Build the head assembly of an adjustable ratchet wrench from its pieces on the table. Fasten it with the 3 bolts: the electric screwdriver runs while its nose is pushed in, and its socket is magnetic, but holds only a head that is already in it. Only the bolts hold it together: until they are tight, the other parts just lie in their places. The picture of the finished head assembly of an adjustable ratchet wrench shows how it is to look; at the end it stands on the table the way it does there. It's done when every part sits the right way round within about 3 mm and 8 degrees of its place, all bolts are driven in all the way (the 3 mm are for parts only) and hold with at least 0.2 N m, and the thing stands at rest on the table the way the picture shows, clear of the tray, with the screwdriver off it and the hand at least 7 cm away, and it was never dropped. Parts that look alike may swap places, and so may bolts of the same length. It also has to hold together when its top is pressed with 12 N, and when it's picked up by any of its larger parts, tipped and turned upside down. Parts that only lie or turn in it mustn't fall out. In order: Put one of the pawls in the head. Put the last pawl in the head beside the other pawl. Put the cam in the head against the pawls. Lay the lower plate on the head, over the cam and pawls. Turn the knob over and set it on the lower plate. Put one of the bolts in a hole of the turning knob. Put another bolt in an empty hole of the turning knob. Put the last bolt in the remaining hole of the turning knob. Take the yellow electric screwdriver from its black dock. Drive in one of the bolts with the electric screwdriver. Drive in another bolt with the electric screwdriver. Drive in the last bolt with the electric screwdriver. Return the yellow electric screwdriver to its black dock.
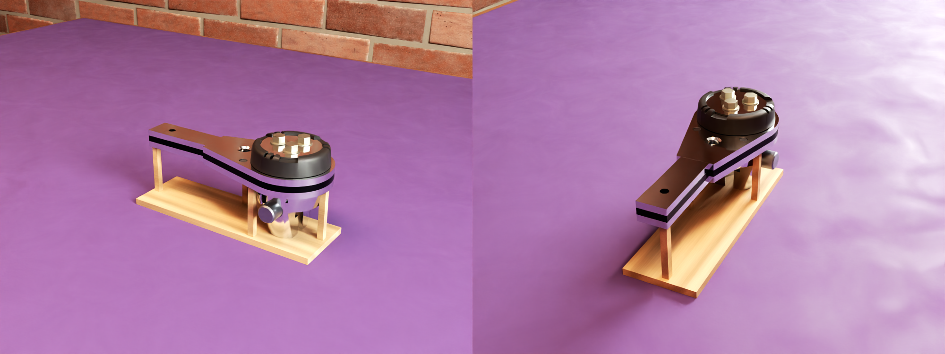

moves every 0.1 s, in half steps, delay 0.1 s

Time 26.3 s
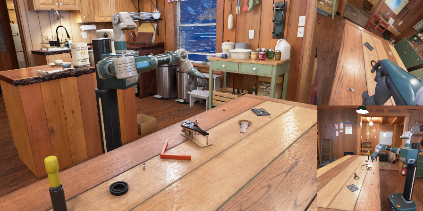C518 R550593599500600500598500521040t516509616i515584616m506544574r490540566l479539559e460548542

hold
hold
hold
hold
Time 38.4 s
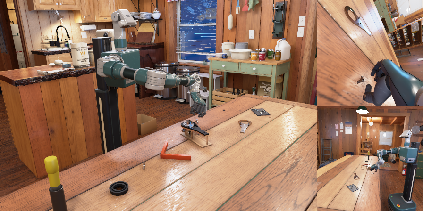C518 R548631598461590479549500413015t517526606i517568608m506543574r490540566l479539560e495568574

R498500504493530510500e526486542
R500500503496520507500
R500500500498512504500e509494519
R500498500
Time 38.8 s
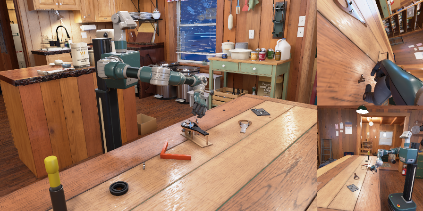C518 R547631598453587483534500406015t517526606i517568608m506543574r490540566l479539560e499565580

R499502501500502500500
hold
hold
hold
hold
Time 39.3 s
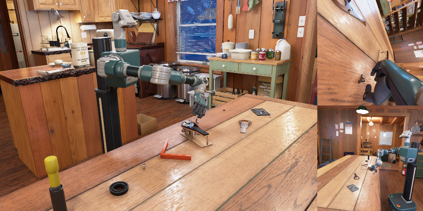C518 R547632598453587483533500406015t517526606i517568608m506543574r490540566l479539560e499565581

R499498501
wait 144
Ri500499500
R499500501500500503500t500501500
R500502503497500506500t500503499i500497499m500500497r500501498l500501498e508496514
R504508504495502510500r500500497l501500497
R506514506494504517500t500503499i500497499m500500497r500500497l501500497
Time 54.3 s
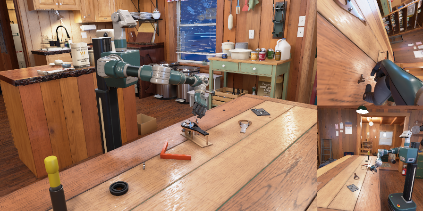C518 R547632598451585482533500406013t517527606i517566607m506543573r490540565l479539558e500565584

R504516504494504520500t500500501i500501501m500500502r500500502l500500502
R500518503494502517500t500499501r500500502l500500502
R496514501495502510500
R494510500498500504500r500500501l500500501
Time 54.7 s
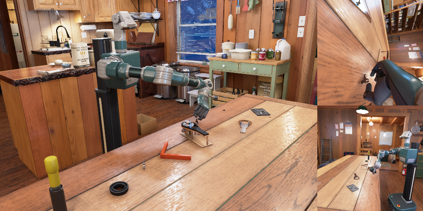C518 R548635598440577481531500405012t517528606i517567608m506543574r490540565l479539559e502569591

hold
R499500501500500500500
Ri500499500
Rt500505500i500495500
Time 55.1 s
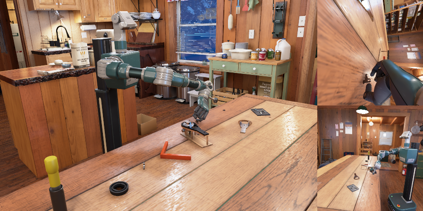C518 R547636598439577481530500405013t517528606i517567608m506543574r490540566l479539560e502570591

hold
Ri500495500
Ri501495500
Rt500501500i501495500
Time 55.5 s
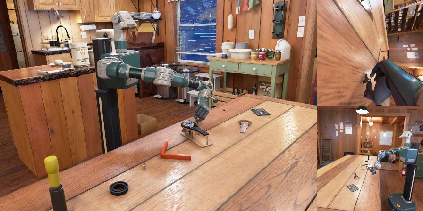C518 R547636598439577481530500405006t517532606i518562608m506543574r490540566l479539560e502570591

Rt500501500i501494500
Rt500503500i500494500
Rt500503500i500494499
Rt500502500i500499499
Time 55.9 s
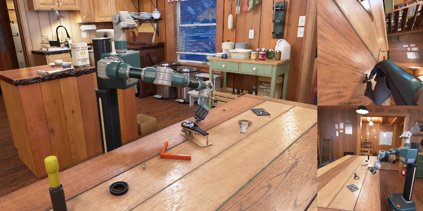C518 R547636598439577481530500405000t517534607i519555609m506543574r490540566l479539560e502569591

Rt501501499i501497498r500500499l500500499
Rt501502498m500500497r500500497l500500497
Rt501503498i501495498l501500497
Rm500500497r500500497
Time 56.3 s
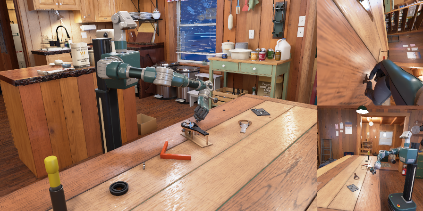C518 R547636598439577481530500405000t518534606i519555608m506544572r490540564l478539558e502569591

Rm500500497r500500497l501501498
Rm500500497l500500498
Rm500500497r500501498l500500498
Rm500500497r499501498l500501498
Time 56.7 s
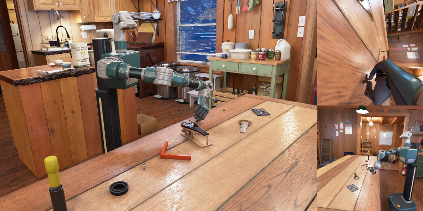C518 R547636598439577481530500405000t518534606i519555608m506544568r491540561l479539555e502569591

hold
Rr499501499
Rt500503498r500501499
hold
R496500501500500497500
R494500500505500487500
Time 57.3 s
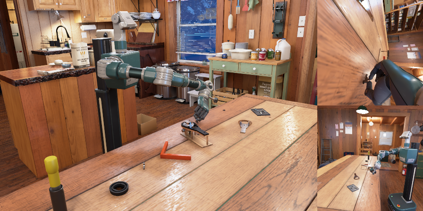C518 R547636598439577481530500405000t518534606i519555608m506544566r490542559l479541553e502569591

R493500498509500475500e480506447
R489502497511500462500
R486502497514500454500
R486502497515500449500
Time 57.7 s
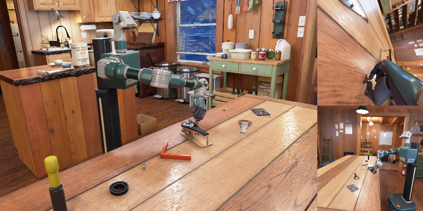C518 R546637598461591487531500405000t517534606i519555609m506544566r490542559l479541553e496569576

R487504495517500448500
R487504495518500447500
R487506498518502447500
R487508498518502447500e446514441
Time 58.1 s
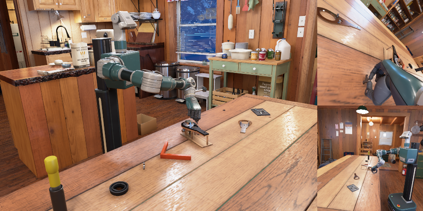C518 R545638597500600500530500405000t518534606i519555609m506544566r490542559l479541553e485571561

R489508500517500448500
R490506501515500449500t500503499
R493508501515500452500
R493508501514500459500
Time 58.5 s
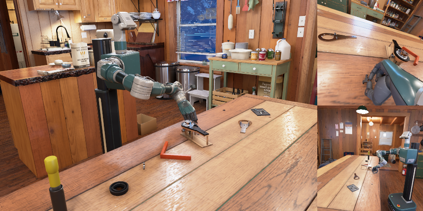C518 R545639598537592511530500405000t517534606i519554608m506544566r490542559l479541553e474576551

R493506501509500469500
R496504501506500480500m500501500
R497502503503500489500
Re494496497
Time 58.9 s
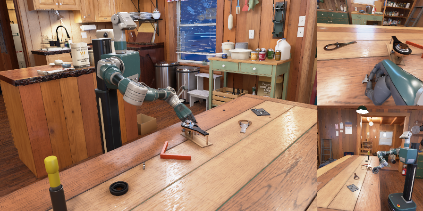C518 R545640598551584516530500405000t517534607i519554608m506544566r490542559l479541553e468580548

R499500501501500499500
hold
hold
hold
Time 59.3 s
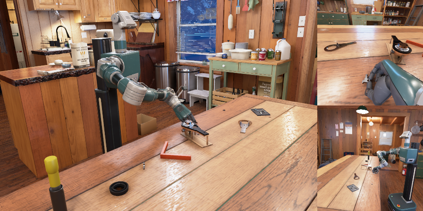C518 R545640598552584517530500405000t517534607i519554608m506544566r490542559l479541553e468579548

Ri500497498
Rt500502499i500498499
Rt500501500i500499500
Rt500499500i500501500
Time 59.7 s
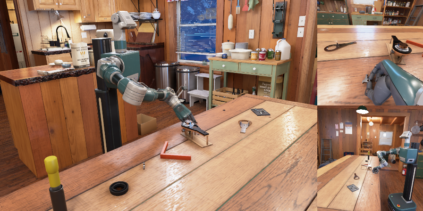C518 R545640598552584517530500405000t517534607i519554608m507544566r490542559l479541553e468579548

Rt500498500i500502500
Rt500497500i500503500
Rt500495500i499508500m500500502r500500502l500500501
Ri499508499m500499505r500500503
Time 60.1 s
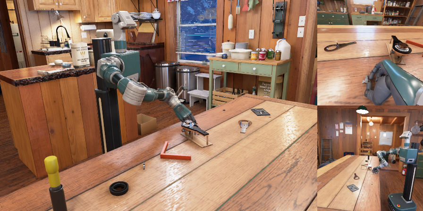C518 R545640598552584517530500405005t517531607i519558608m507544566r490542559l479541554e468579548

Rt500499500m500500505r500500503l500499502
Rm500499505r500500503
Rm500500504l500500502
R500498503t500498500i499503500r500500502l500500502
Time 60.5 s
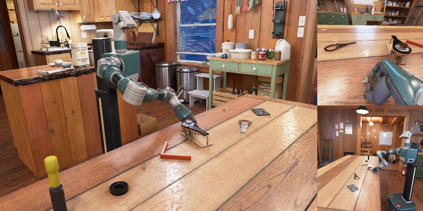C518 R545640598552584517530500405009t517530607i518564608m507543573r490541563l478540556e468579548

R500494503r500500502
R500488503497498506500t500496500i500504500l500500502
R500478503494496514500t500495500i500505500r500499501
R500472503491494522500r500499501
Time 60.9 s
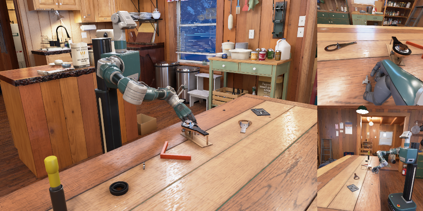C518 R544638598548587516532500405016t517526607i517568608m507544574r490541565l478540558e469577548

R499470501488492534500i499502500r500499501l501499502
R499472501486492535500
R500480503488494528500e527464513
R499488501492496518500
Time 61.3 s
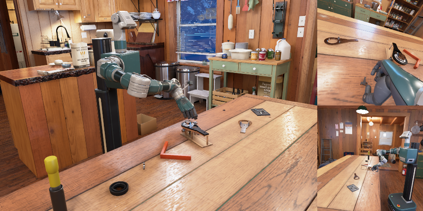C518 R544633597526596510537500407019t517523607i517570608m507544574r490540566l479539560e475569551

R499494501497498508500
hold
hold
hold
hold
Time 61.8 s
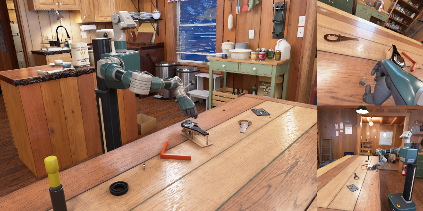C518 R543632597523597509537500407019t517523607i517570608m507544574r490540566l479539560e476568551

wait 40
Ri500501502
Rt500495507i498507509
Rt500484516i498520516
Rt500473516i499526514
Rt499472509i501525506
Ri501514500
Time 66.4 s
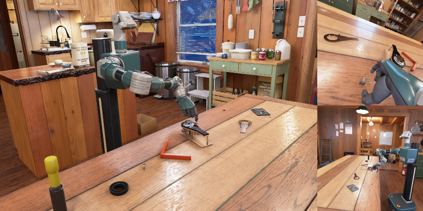C518 R543632597523597509537500407052t517502624i515595625m507544574r490540566l479539560e476568551

Rt498492499i500507499
Rt499496499
hold
hold
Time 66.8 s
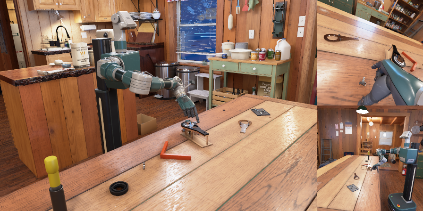C518 R543632597523597509537500407071t515489623i515605624m507544574r490540566l479539560e476568551

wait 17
Rt500505501i500495501
R503500503t500510501i500490501
R506502503500498500500t499511501i500488501
R506504503500496500500t499513500i500492499
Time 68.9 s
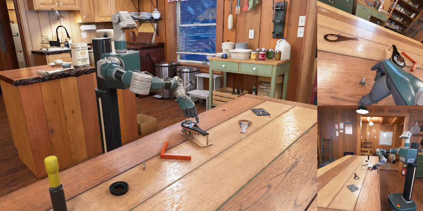C518 R544632597523597509538500407060t516495624i515595626m507544574r490540566l479539560e476568551

R507504502500496500500t500512500i500491499
R510506502500496500500t500513500i500490500
R510506502500496500500t500513500i500488500
R507506502500494500500t500512500i500488500
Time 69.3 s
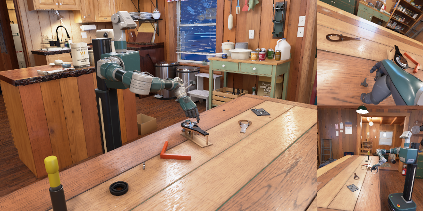C518 R546634597522597510540500408039t515510624i515583626m507544574r490540566l479539560e476569552

R507504502t500510500i500488500
R506504503500498500500t500509500i500488500
R503502503500498500500t500508500i500488500
R501502501t500509500i500494500
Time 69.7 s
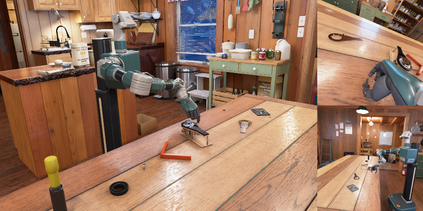C518 R547635597521597511543501410018t515523624i515568626m507544574r490540566l479539560e476569552

R500502500i500497500
R499502501t500505499i501492498m500500499r500500499l500500499
R498502504t501513496i503482495m500500497r500500497l500500497
R498502504t502522492i504475490
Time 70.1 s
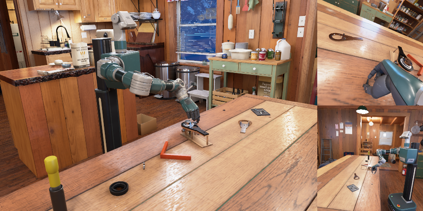C518 R547635597522597511543501410006t515531624i516559625m507544574r490540566l479539559e476569552

R500502503t502520492m500500497r500500497l501500497
R499504501t501512496i500491496m500500497r500500497l501501497
R499504501t499493503i494513504m500500503r500500502l500500502
R499504501r500501503l500500504
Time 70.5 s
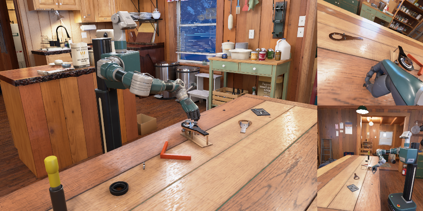C518 R547636597522597511543501410000t515540621i520549622m507544570r490540562l479540555e476570552

R500500503
Rt500493502i498506501r500500502
Rt500494502i498505501
Rt500494502
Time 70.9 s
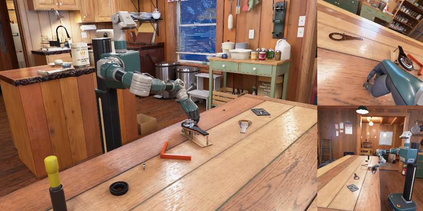C518 R547636597522597511543500410002t515535623i516560625m507544574r490541566l479539560e476570552

Rt500494502i500501501
Rt500494502i500499500
Rt500494501
hold
Rt500498500
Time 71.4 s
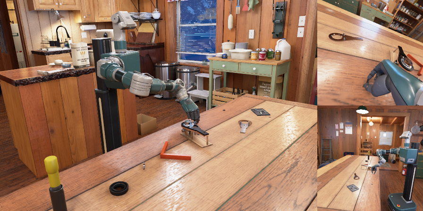C518 R547636597521597511543501410007t515531625i515561626m507544574r490540566l479539560e476570552

Rt500501500
hold
Rt500502500
Rt499505499i500497500
Rt500508499i501495500
Ri501494500
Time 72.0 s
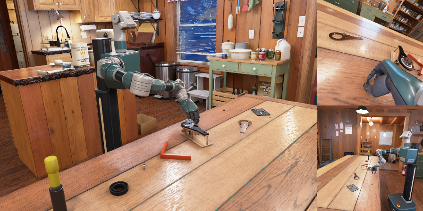C518 R547636597522597511543500410004t515533625i516560626m507544574r490540566l479539560e476570552

Rt500506500i501493500
Rt500504499i500495499
Rt501509497i502491496m500500498r500500498l500500498
Rt501514494i502486493m500500497r500500497
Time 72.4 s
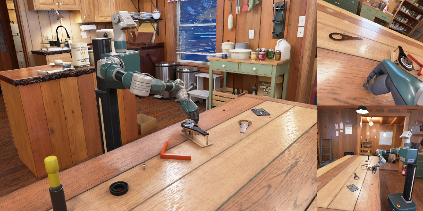C518 R547636597522597511543500410001t515535625i516558626m507544574r490540566l479539559e476570552

Rt502515494i503485493m500500497l500500497
Rm500500497r500500497
Rt501515495m500500497r500500497l501500497e475586499
Rm500500497
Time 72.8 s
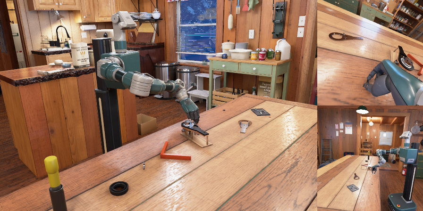C518 R548636598522597511544501410002t515534625i517558626m507544570r490540562l479539556e474577552

Rm500500497r500500497l501501498
Rm500500497l500500498
Rm500500497r500501497l500500498
Rm500500497l500500498
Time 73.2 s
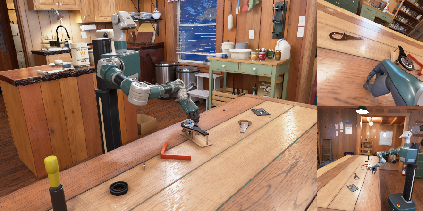C518 R547636598522597511543501410002t515534625i517558625m507544566r491540559l479540553e473581552

Rm500500497r499501498
Rm500501498l500501499
Rr499501499l500501499
hold
Rr500502499l500501499
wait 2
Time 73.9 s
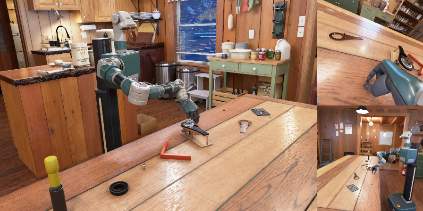C518 R547636597522597511543501410003t515534625i517558625m507545563r490543556l478542551e473581552

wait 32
R500500500
R500496500
R500488500
R501472501
R500454503
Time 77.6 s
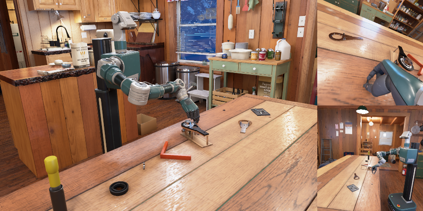C518 R547635597521597511543501410003t515534625i517558625m507545563r490543556l478542551e473579551

R500436503
R500424503e503462494
R500418497
R498420486501500499500
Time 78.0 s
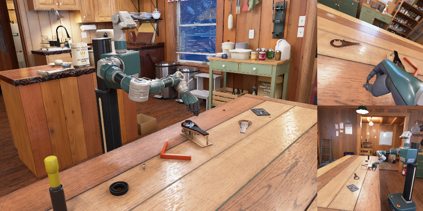C518 R548620597522597511543500410002t514534625i517558625m507545563r490543556l478542551e474572550

R492436469503500494500
R487452449505498490500e449476460
R482472432506498489500
R478484419507498487500
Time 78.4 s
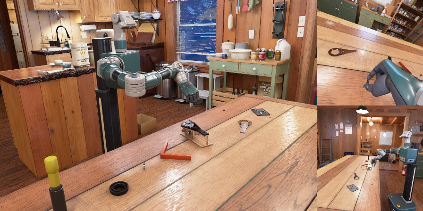C518 R546608588526595514544501410002t514534625i517558625m507545563r490543556l478542551e463567543

R476494410507498485500
R474500406509498483500e388502457
R474500403509496483500
R476500402507496485500
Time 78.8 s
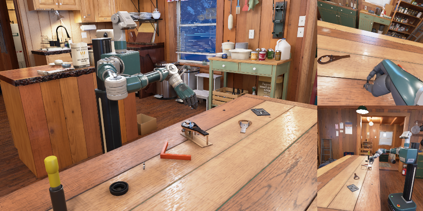C518 R541607569536591520546501411002t513534624i517558625m507545563r490543556l478542551e440568534

R480506409507498485500
R484514419509498486500
R486524436506498489500
R487532454503500492500
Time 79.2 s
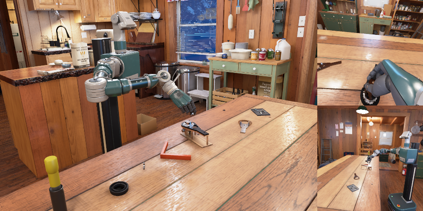C518 R537609550545585526548502412002t513534624i517558625m507545563r490543556l478542551e423570532

R491534476e475504499
R493530490500500497500
R497520497
R499512501
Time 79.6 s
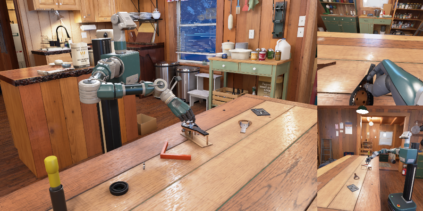C518 R536616544548584527548501412002t513534624i517558625m507545563r490543556l478542551e420571532

hold
R498500504
hold
hold
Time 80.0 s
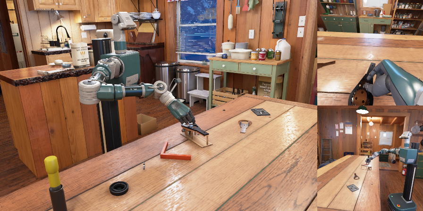C518 R536617545548584527548501412002t513534624i517558625m507545563r490543556l478542551e420571532

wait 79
R499502501501500499500
R497504500503500497500
R499508499506500494500
R500512500507502490500
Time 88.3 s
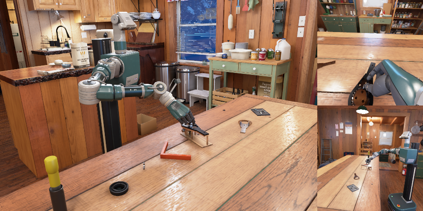C518 R535617544549582528548502412002t513534624i517558625m507545563r490543556l478542551e419572532

R499512501507502490500
R496508501504500493500
R493504498
R493500498
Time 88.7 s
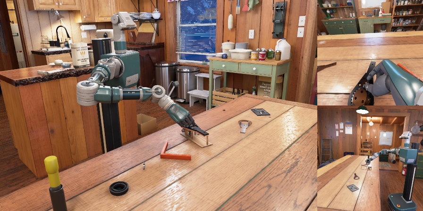C518 R535620544554578532548503412002t513534624i517558625m507545563r490543556l478542551e416573533

R493498498499500501500
R496498498497500503500t503516495
R500500500496500507500
R501500501493500513500
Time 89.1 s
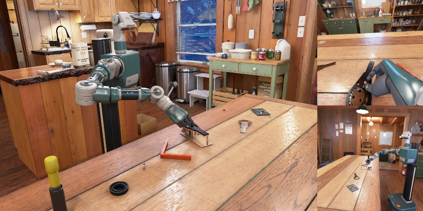C518 R534620543553579531548503412003t514534625i517557625m507545563r490543556l478542551e416572532

R503500503490500518500
R504500504488500522500i501486495
R504500507487500524500
R504500507488500522500
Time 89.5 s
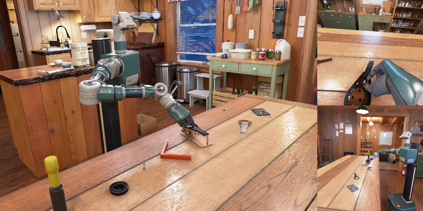C518 R535620543541588525547503412003t515534625i516557625m507545563r490543556l478542551e423572532

R504500504490500518500
R503500503493500513500
hold
R499500501499500501500
